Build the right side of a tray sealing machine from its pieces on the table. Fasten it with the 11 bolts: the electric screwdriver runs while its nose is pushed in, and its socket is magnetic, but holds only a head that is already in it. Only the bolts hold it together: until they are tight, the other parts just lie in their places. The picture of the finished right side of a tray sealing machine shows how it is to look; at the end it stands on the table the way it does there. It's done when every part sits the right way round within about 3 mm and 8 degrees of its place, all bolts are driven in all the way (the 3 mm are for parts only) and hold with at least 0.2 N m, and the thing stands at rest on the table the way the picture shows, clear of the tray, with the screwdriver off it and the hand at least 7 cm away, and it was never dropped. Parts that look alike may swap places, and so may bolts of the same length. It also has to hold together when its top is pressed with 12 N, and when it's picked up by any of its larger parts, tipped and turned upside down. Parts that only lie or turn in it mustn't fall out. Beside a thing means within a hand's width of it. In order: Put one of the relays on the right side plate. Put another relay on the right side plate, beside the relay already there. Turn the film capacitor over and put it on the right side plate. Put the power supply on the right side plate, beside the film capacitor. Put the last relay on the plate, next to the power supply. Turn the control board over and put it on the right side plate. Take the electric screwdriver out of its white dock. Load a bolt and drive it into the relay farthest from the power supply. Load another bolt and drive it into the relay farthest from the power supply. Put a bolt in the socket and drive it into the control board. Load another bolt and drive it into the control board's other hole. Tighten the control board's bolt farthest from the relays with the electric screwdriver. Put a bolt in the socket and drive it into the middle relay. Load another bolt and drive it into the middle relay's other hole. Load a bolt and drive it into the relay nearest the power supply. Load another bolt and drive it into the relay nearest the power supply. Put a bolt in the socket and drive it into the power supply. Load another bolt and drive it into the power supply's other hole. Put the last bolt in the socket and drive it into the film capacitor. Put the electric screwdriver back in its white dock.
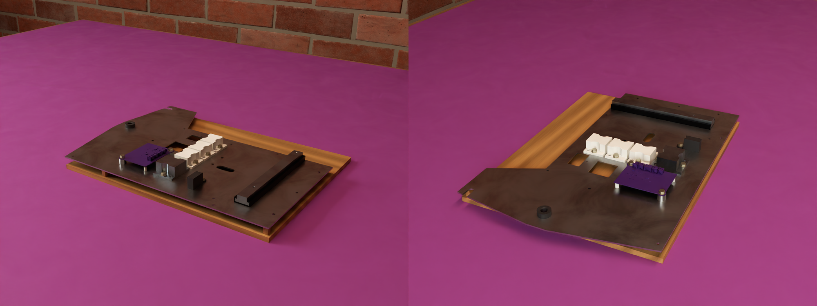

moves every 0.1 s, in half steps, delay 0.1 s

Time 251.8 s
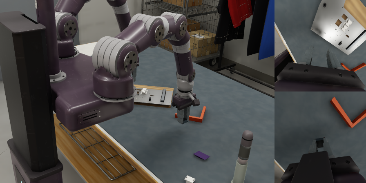C527 R554696569503600504576495565023e530581535 L492677629500600499597500524046e469560600

R495494527495450503500
R495496528496448502500
R496498530498448501500
R495496528500452500500
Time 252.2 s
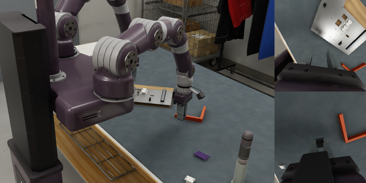C527 R553695575501600500549500587023e529585537 L492677629500600499597500524046e469560600

R496496524502460499500
R496498515502472499500
R497498508500482500500
hold
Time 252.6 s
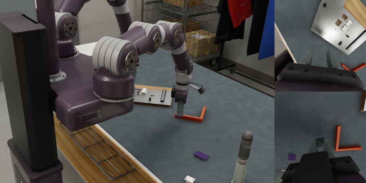C527 R552695580501600500521500598023e527588539 L492677629500600499597500524046e469560600

R500498500502498499500
R501498497
R501496497500500500500
hold
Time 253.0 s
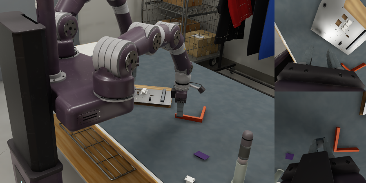C527 R552696581501600500517500599023e526589539 L492677629500600499597500524046e469560600

R499498498
hold
hold
B500504500
B500514500
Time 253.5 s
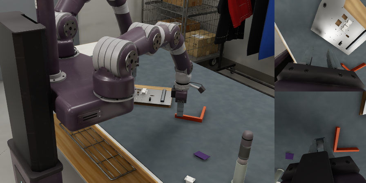C527 R552695581501600500517500599023e526589539 L492677629500600499597500524046e469560600

B500525500
L495502504500500500500 B500535500
L494502505 B501544500
B501552500
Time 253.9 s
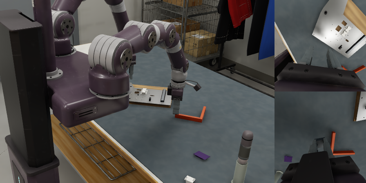C527 R547695588501600500517500599023e521589547 L486677636500600499597500524046e464560608

B500558500
B500562500
B501563500
B501562500
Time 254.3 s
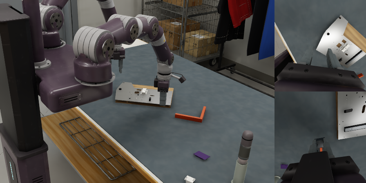C527 R532695609501600500517500599023e506589567 L471677657500600499597500524046e449560628

B501559500
B501554500
B500548500
B500539500
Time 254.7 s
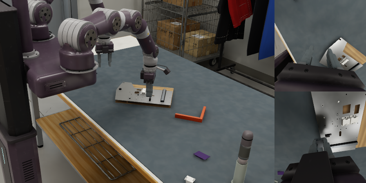C527 R517695631501600499517500599023e491589588 L456677679500600499597500524046e434560649

B500529500
B500519500
hold
hold
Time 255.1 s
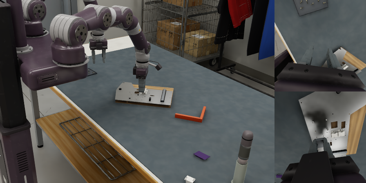C527 R509695642501600499517500599023e483589599 L448677690500600499597500524046e426560661

hold
hold
hold
hold
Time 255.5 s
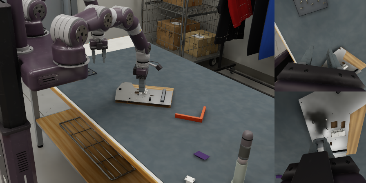C527 R510695641501600500517500599023e483589599 L449677689500600499597500524046e426560661

hold
hold
hold
hold
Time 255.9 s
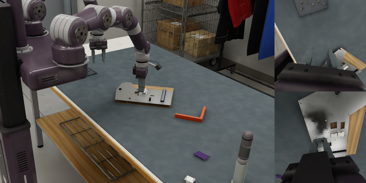C527 R509695641501600500517500599023e483589599 L448677689500600499597500524046e426560661

hold
hold
hold
hold
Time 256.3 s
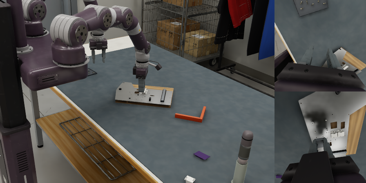C527 R509695641501600500517500599023e483589599 L448677689500600499597500524046e426560661

hold
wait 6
R500506496
R505520491499500503500
R506530489
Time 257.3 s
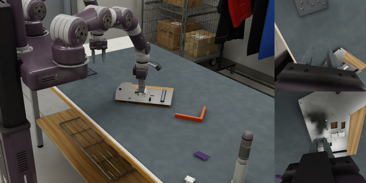C527 R509697641501600499517500599023e483590599 L448677689500600499597500524046e426560661

R503534492
R500530496
R499522498
R500512500
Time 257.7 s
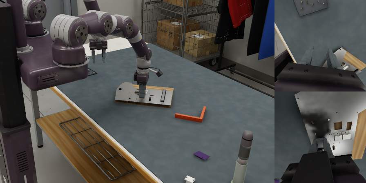C527 R510704640500600499517501599023e484598598 L448677689500600499597500524046e426560661

R499504498
hold
hold
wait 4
R499500498501498502500
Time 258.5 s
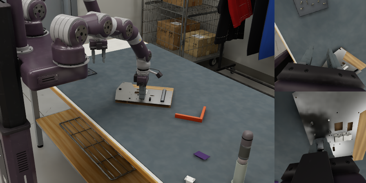C527 R510705640500600499517501599023e483601597 L448677689500600499597500524046e426560661

R499504498
R499504498
R499504498
hold
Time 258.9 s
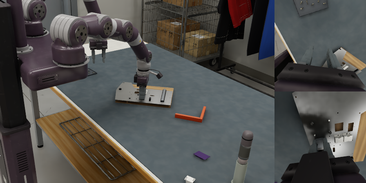C527 R510707640499600499516501599023e483603597 L448677689500600499597500524046e426560661

R498504496
hold
hold
hold
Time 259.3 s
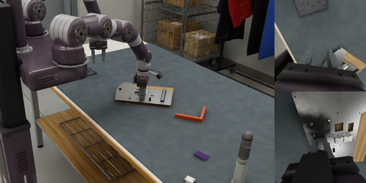C527 R510707640499600500516500599023e483603597 L448677689500600499597500524046e426560661

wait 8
R498502496
R498502496498500501514
R498502496498500501505
hold
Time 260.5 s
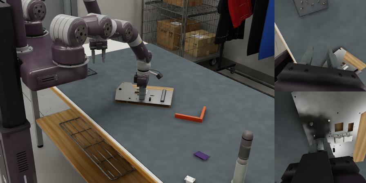C527 R510707640499600499516501599036e483604597 L448677689500600499597500524046e426560661

hold
R498492496
R498480496
R499468498502500499514
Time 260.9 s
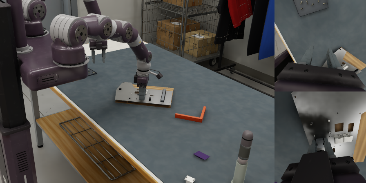C527 R510707640499600499516501599028e483603597 L448677689500600499597500524046e426560661

R498460496
R498460496500500500508
R499468498
R498480496
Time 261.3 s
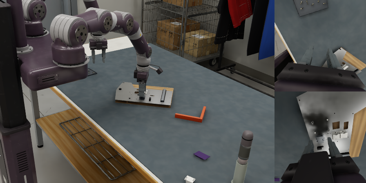C527 R510698640499600500516500599049e484592598 L448677689500600499597500524046e426560661

hold
hold
R501498497
hold
hold
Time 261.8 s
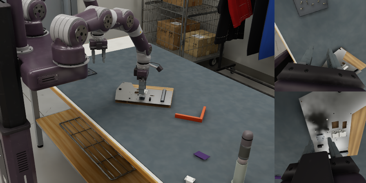C527 R510697640499600499516501599049e484591598 L448677689500600499597500524046e426560661

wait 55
R499496498
L499496498
hold
Le494508492
hold
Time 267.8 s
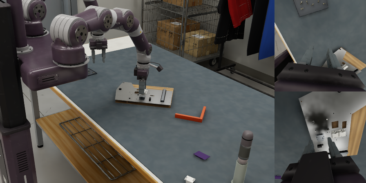C527 R510697641499600499516501599049e484591598 L448677689500600499597500524046e426560660

Le492510488
hold
Le493512490
L501498497
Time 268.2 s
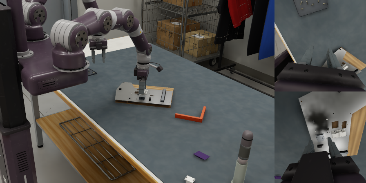C527 R510697640499600499516501599049e484591598 L448677689500600499597500524046e424562658

hold
R501498497
hold
R499498498
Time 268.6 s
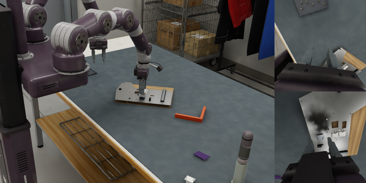C527 R510697640499600499516501599049e484591598 L448677689500600499597500524046e424563657

hold
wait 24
R500498496
R503498483499502498500
R509498463497502497500
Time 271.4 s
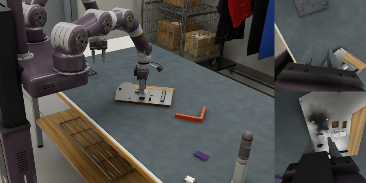C527 R510697640499600499517501599049e484591598 L448677689500600499597500524046e424563657

R516498435495504494500
R524496410492508488504
R527498395492510486500
R525500392492508486500
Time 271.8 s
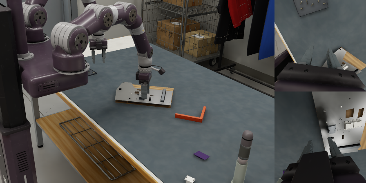C527 R515697622507600494522504597053e488582594 L448677689500600499597500524046e424563657

R526500389491508484500
R529498390491510484500
R531498389491510484500
R531498389491508484503
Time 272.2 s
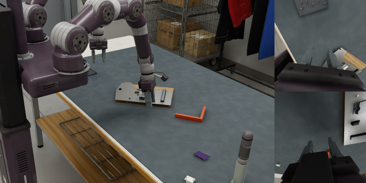C527 R521697601516598489528506596053e492577588 L448677689500600499597500524046e424563657

R529496390491508484500
R528494393491510484496
R528496393492510482500
R530498392492508482500
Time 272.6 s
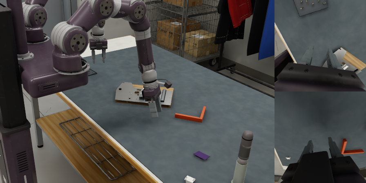C527 R527696578525595482535508593052e495576576 L448677689500600499597500524046e424563658

R529496390492508482500
R528494388492510482500
R529494390492510482500
R530496392492508482505
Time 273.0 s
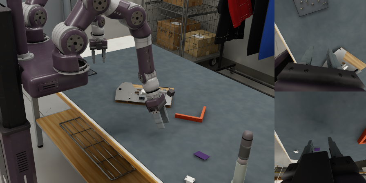C527 R533696554535590476542508590052e495577561 L448677689500600499597500524046e424563658

R529494390492508482500
R528494388493508481500
R528494388493508481500
R530494387493508481500e500518434
